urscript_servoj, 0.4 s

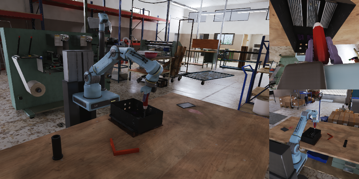R joints -1 50 0 59 -33 99 -43, 675 8 209, -20 -5 -98, 25 -97 0, 27. Torso joints 482. Base. Camera 1338 -778 559, -67 69 -28, 70 71 4
servoj([-0.0251, 0.8696, 0.0048, 1.0315, -0.5792, 1.7330, -0.7468])
rq_move(160)
set_torso([0.482])
set_base([0.000, 0.000, 0.0000])

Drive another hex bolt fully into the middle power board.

servoj([-0.0257, 0.8774, 0.0056, 1.0358, -0.5755, 1.7222, -0.7415])
rq_move(254)
